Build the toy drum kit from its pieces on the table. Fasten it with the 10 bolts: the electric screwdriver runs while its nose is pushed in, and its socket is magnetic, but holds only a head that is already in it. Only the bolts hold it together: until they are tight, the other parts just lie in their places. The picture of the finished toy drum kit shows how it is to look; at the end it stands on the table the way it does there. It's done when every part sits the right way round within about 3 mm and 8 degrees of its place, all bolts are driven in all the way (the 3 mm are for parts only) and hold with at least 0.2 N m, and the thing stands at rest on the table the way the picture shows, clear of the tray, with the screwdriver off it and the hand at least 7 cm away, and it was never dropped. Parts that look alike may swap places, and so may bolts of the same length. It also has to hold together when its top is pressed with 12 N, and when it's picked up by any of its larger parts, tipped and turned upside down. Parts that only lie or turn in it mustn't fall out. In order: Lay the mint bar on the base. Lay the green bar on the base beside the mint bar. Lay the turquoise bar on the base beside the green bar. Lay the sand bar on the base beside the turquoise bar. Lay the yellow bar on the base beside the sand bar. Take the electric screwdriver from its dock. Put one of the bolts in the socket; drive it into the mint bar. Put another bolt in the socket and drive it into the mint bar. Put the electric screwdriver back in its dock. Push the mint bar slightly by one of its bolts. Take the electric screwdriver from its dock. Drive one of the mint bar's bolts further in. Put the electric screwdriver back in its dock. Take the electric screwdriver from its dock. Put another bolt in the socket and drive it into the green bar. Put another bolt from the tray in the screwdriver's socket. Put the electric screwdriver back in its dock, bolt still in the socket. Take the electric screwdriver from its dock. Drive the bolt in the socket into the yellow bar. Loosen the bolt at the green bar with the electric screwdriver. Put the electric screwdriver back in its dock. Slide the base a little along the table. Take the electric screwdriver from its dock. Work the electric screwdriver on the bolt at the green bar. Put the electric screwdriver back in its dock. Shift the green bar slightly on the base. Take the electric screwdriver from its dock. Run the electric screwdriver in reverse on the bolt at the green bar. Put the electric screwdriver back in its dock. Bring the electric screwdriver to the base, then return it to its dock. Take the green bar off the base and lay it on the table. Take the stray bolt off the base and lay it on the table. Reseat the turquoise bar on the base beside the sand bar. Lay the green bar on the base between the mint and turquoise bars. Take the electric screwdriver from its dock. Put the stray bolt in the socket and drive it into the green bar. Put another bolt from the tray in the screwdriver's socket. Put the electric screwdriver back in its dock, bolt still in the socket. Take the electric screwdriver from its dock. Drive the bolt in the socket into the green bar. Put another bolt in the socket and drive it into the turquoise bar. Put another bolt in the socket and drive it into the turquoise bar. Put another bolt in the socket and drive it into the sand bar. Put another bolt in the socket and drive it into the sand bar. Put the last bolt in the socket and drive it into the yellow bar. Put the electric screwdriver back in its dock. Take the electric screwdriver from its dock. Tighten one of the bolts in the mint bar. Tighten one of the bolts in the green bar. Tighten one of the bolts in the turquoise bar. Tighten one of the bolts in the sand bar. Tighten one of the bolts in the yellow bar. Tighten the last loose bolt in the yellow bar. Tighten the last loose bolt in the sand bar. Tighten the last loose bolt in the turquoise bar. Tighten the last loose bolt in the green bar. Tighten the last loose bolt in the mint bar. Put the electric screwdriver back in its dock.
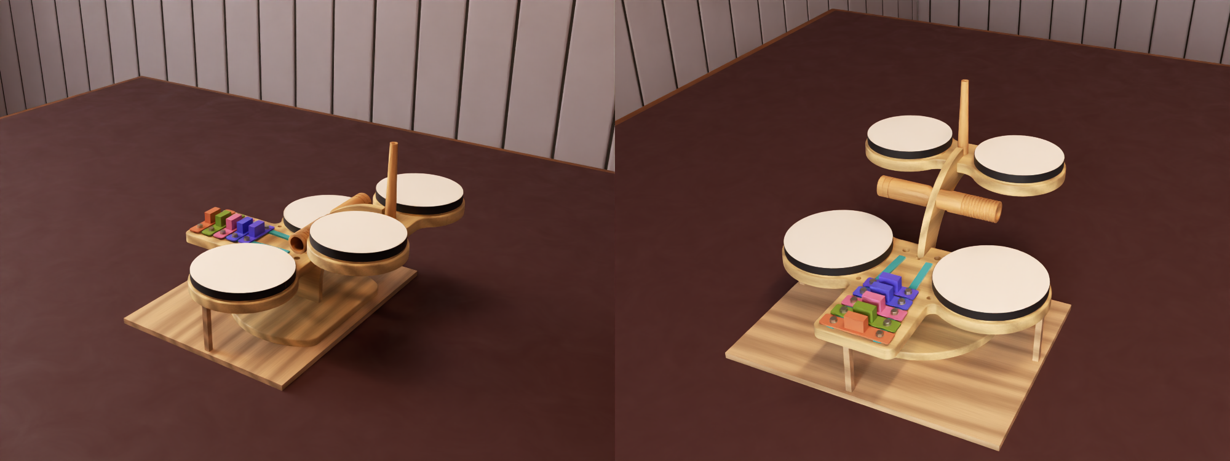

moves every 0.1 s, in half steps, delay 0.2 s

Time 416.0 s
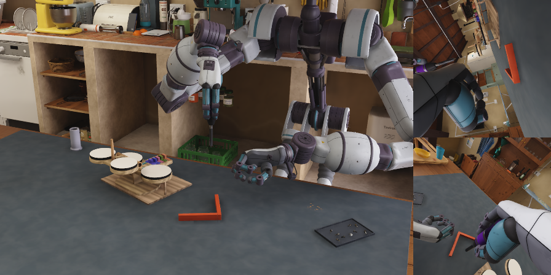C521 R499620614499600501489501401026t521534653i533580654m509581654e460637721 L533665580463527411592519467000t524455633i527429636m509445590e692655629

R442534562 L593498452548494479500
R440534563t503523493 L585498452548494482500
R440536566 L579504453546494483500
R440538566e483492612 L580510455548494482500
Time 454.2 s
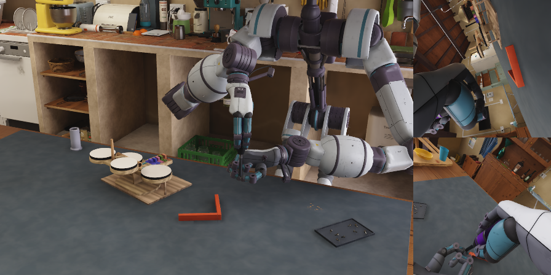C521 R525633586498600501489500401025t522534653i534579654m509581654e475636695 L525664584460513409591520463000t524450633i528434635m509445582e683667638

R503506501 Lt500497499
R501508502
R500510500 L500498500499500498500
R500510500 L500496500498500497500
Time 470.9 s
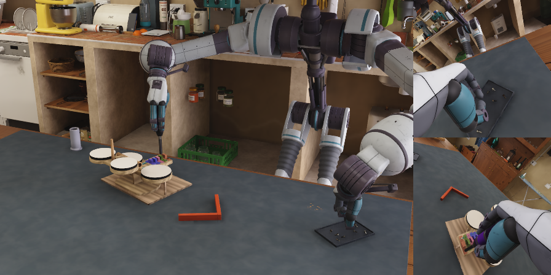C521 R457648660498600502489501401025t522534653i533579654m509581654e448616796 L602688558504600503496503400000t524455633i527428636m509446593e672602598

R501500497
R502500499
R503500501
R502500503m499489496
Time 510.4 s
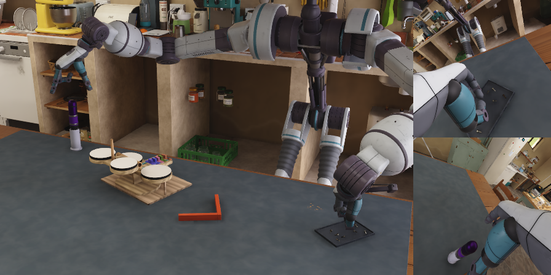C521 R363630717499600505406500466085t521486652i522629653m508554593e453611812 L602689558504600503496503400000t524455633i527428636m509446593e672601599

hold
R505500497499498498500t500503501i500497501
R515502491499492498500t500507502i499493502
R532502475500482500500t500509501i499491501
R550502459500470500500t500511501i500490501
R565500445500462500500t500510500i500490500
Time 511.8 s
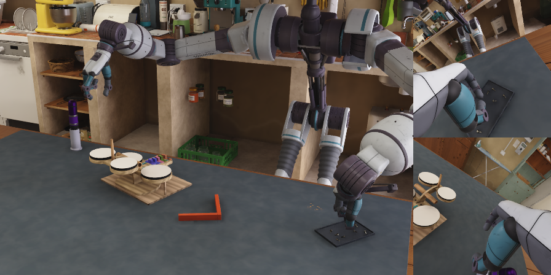C521 R399630689497600502453500412035t523519643i524594639m508554593e453612811 L602688558504600503496503400000t524455633i527428636m509446593e672602598

R586502437498450497500t500508495i501490499
R572500446498458497500t500510498i501495500
R548498463498472497500t500508499i500496500
R528500478498482497500t500506500i500498500
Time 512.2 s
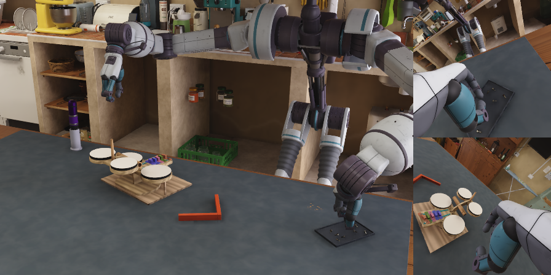C521 R418630676497600501488501401018t524530634i526583635m508554593e449602808 L602689558504600503496503400000t524455633i527428636m509446593e672602598

R521502485498486497500t500501500
R520500483499488498500t500501500e492464495
R522500482499488498500t500498500
R523498484499488498500t501501499i501497499m500500499
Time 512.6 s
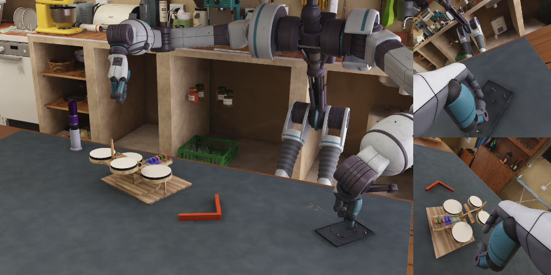C521 R422631673498600501497501400013t524534634i526581635m508554593e447595806 L601688558504600503496503400000t524455633i527428636m509446593e672602598

R521500485499488498500t501504498i501494498m500500496
R523502484499486498500t501507497i501493497e496518482
R536502471499478498500t500501501i499502501m500500502
R553504460499470498500i499505502m500500503
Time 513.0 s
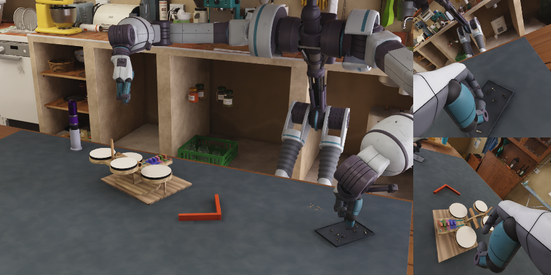C521 R428630669498600500508500400006t525538631i527575633m508554589e446592804 L602688558504600503496503400000t524455633i527428636m509446593e672602598

R564512451500464500500
R565518450500460500500
R562536452502458499500
R550564459502460499500e507584428
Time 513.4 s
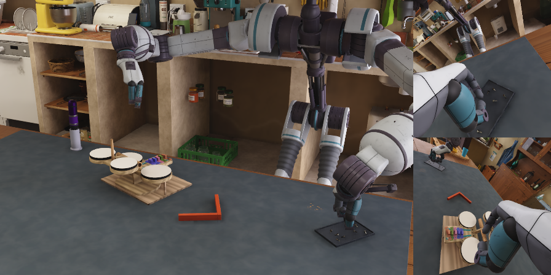C521 R441633659499600499534500406011t524536634i526581635m508554592e445610791 L602689558504600503496503400000t524455633i527428636m509446593e672601599

R540584466502462499500
R534596474501464497500
R530588479499466498500
R528586485502470499500
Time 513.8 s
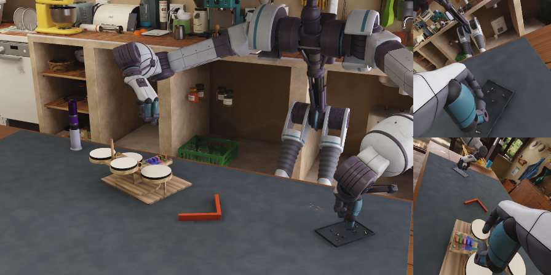C521 R448648652500600500556500417011t524536634i526581635m508554592e447625778 L602688558504600502496503400000t524455633i527428636m509446593e672602598

R524574485502474499500
R516554488500482500500
R509534492500488500500
R505514497
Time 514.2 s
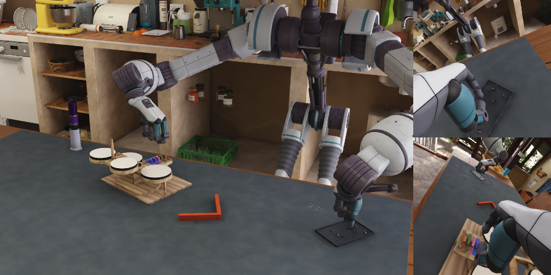C521 R453664649500600500570500429011t524536634i526581635m508554592e450634772 L602689558504600503496503400000t524455633i527428636m509446593e672602598

hold
hold
hold
hold
hold
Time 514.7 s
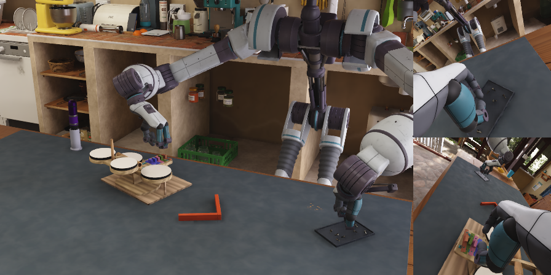C521 R454666649500600500572500431011t524536634i526581635m508554592e450635771 L602689558504600503496503400000t524455633i527428636m509446593e672602598

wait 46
Rt500503500i500499500
R501500502500508500500t500506500i501495500
R505500504500516500500
R507500507500530500500t500499500i500499500
R508500509500542500500t500502498i500497498m500500499
R512502511500556500500t501507496i501492496m500500496
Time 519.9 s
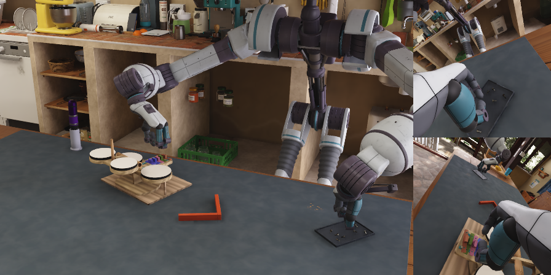C521 R454666650500600500566500425004t524541634i527576635m508554592e450634775 L602689558504600503496503400000t524455633i527428636m509446593e672602598

R515502512498566501500t501513494i502488494
R514506510498570501500t501510496i502491496m500500496
R512510509498568501500t499494503i499506504m500500503
R511518510498568501500m500500503
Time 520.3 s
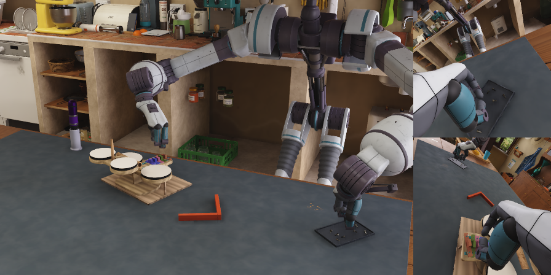C521 R457666652500600501524501403000t525550629i528567630m508554588e451629787 L602688558504600503496503400000t524455633i527428636m509446593e672602598

R508524509498568501500
R507524507498564501500m500501502
R505522504498554501500
R504514502499540503500
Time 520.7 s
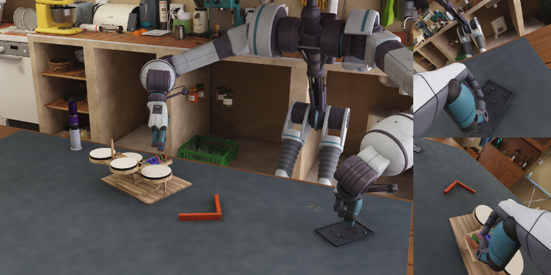C521 R459670654501600500476500403002t524542633i527575635m508554591e453631792 L602689558504600503496503400000t524455633i527428636m509446593e672602598

R504510502501526502500m500500501
R501504502501514502500
hold
hold
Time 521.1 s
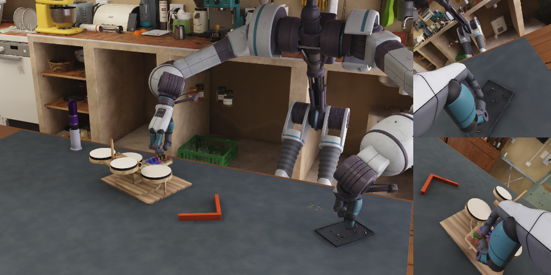C521 R459672654501600500457500410003t524541633i527575635m508555593e455636791 L602689558504600503496503400000t524455633i527428636m509446593e672602598

hold
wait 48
R502502499
R505502497
R510504494
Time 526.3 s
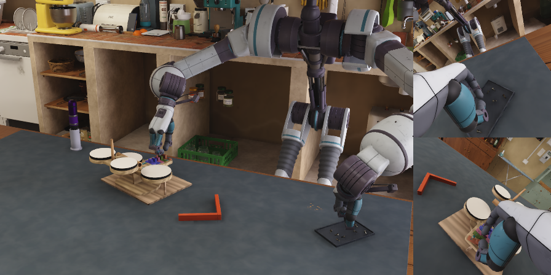C521 R459673654500600500456500410003t524541633i527575635m508554593e455637791 L602689558504600503496503400000t524455633i527428636m509446593e672602598

R515504491
R515506491
R514506492
R510510494
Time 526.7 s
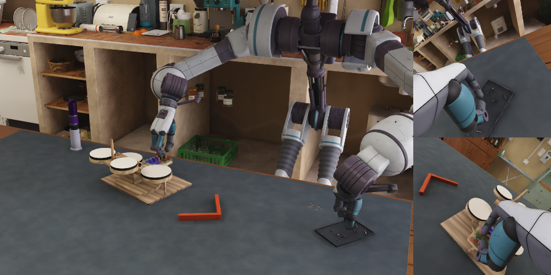C521 R462673653500600500456500410003t524541633i527575635m508554593e456639789 L602689558504600503496503400000t524455633i527428636m509446593e672602598

R505512497
R502514499
R500516500
R500514500
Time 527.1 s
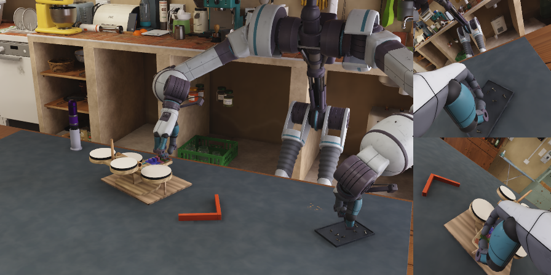C521 R463676652500600500456500410003t524541633i527575635m508554593e457641788 L602689558504600503496503400000t524455633i527428636m509446593e672602598

R500508500
R500504500
hold
hold
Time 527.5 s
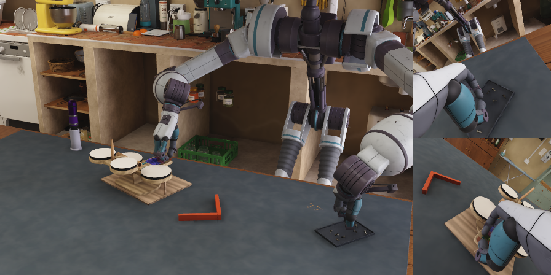C521 R463678652500600500456500410003t524541633i527575635m508554593e457642788 L602689558504600503496503400000t524455633i527428636m509446593e672602598

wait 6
R500502500
hold
R500502500
hold
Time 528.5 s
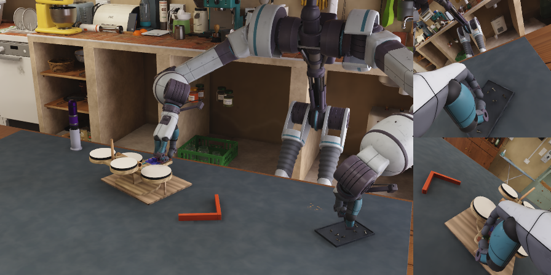C521 R463678652500600500456500410003t524541633i527575635m508554593e457642788 L602689558504600503496503400000t524455633i527428636m509446593e672602598

hold
hold
hold
hold
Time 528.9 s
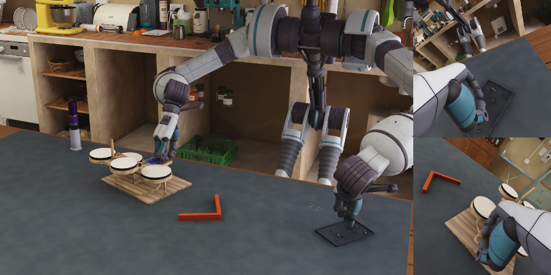C521 R463678652500600500456500410003t524541633i527575635m508554593e457642788 L602689558504600503496503400000t524455633i527428636m509446593e672602598

hold
R500502500
R500504500i499499500
R500506500
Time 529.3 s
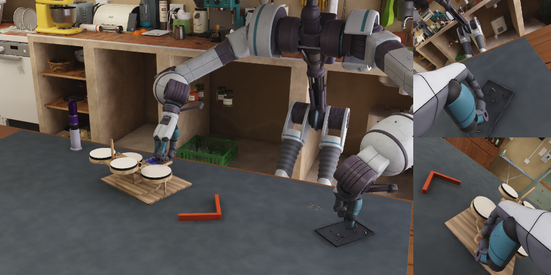C521 R463678652500600500456500410003t524541633i527575635m508554593e458642788 L602689558504600503496503400000t524455633i527428636m509446593e672602598

hold
hold
Ri500501500
hold
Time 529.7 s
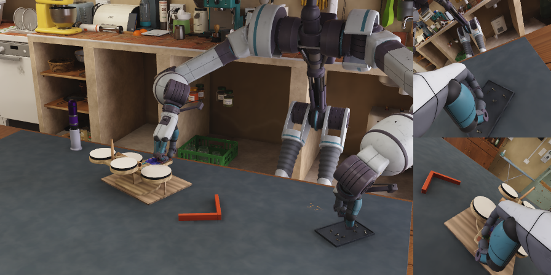C521 R463679652500600500456499410003t524541633i527574635m509554593e458642788 L602688558504600503496503400000t524455633i527428636m509446593e672602598

hold
hold
hold
R500502500t500501501i500499501
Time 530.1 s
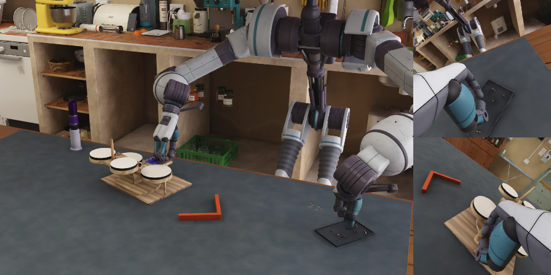C521 R463679652500600500456500410003t524541633i527575635m508554593e458642789 L602688558504600503496503400000t524455633i527428636m509446593e672602598

R500500500t501502500i500499500m500500499
R500498500t500503499i500497499m500499496
Rt500504499i500497499
Rt500503499i500497499m500500496
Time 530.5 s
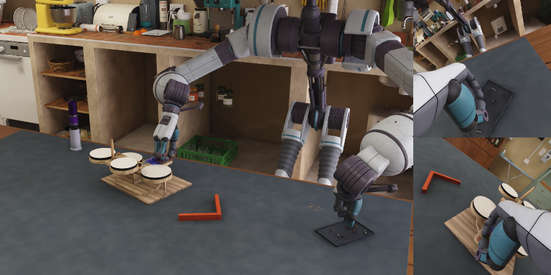C521 R463679652500600500456500410000t524543633i527574635m509554591e458642788 L602689558504600503496503400000t524455633i527428636m509446593e672602598

R500498500t500503499m500500496
Rt500501500i500499500m500500496
Rt500502500i500498500m500500496
Rm500500496
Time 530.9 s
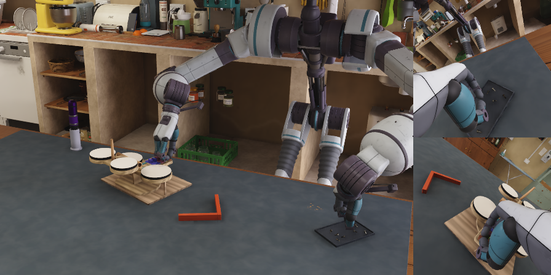C521 R463678652500600500456500410000t524547632i527571634m509554586e457642788 L602688558504600503496503400000t524455633i527428636m509446593e672602598

Rt500502500i500498500m500500496
Rm500501497
Rt500502500i500499500m500501498
Rm500501498
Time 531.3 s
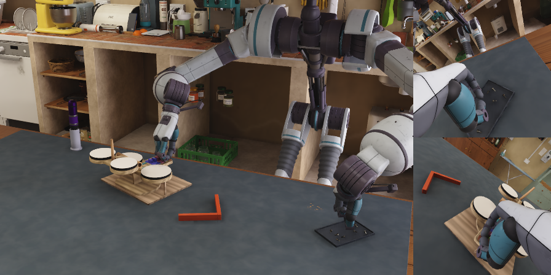C521 R463678652500600500456500410000t524548632i527569634m509554581e457642788 L602688558504600503496503400000t524455633i527428636m509446593e672602598

Rt500503499i500498499
Rm500501499
hold
hold
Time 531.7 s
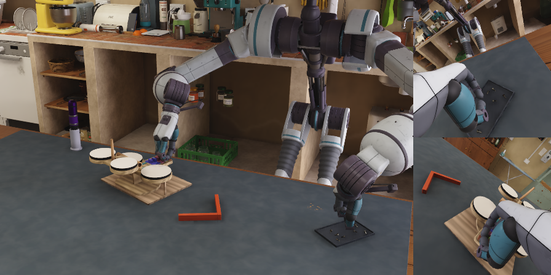C521 R463678652500600500456500410000t524548632i527569634m509556579e457642788 L602689558504600503496503400000t524455633i527428636m509446593e672602598

hold
hold
hold
hold
hold
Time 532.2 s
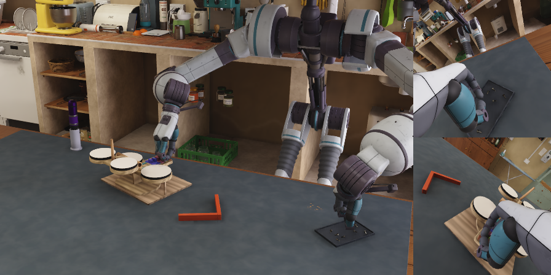C521 R463678652500600500456500410000t524548632i527569634m509556579e457642788 L602689558504600503496503400000t524455633i527428636m509446593e672602598

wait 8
Rt501505498i501495498
Rt500500499i501500499m500500502
Rt499495500i501505500m500500503
Rm500500504
Rt500496500
Ri499501500m500500502
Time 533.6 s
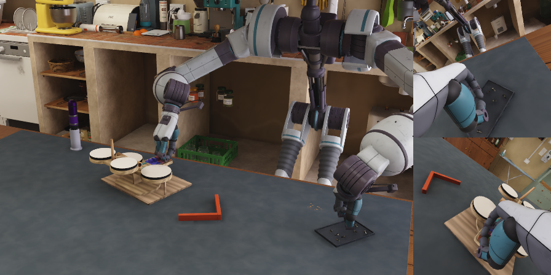C521 R463678652500600500456500410000t523545632i528573634m509556582e457642788 L602689558504600503496503400000t524455633i527428636m509446593e672602598

Rt501500500m500500502
Rt501501500i499499500
Rt501504499i500496499m500500502
Rt501508499i500493499
